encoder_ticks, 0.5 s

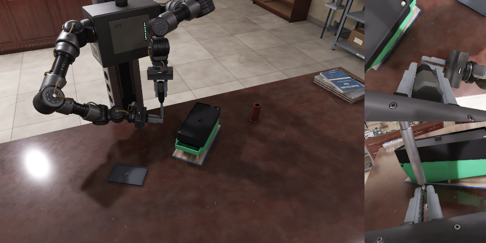R joints 67 39 -124 112 35 -11 -122, 495 -47 77, 49 85 -20, 87 -50 0, 8. L joints 114 -1 -104 99 -67 9 -18, 504 -40 229, 21 -13 -97, -50 -87 1, 29. Torso joints 682. Base. Camera 1420 -508 922, -65 41 -64, 54 84 0
2807,2496,642,3326,2442,1922,655,8,3350,2040,868,3172,1284,2148,1839,29,682,0,0,2048

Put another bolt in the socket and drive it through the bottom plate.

2807,2496,642,3326,2442,1923,654,9,3364,2042,879,3171,1275,2163,1839,0,682,0,0,2048
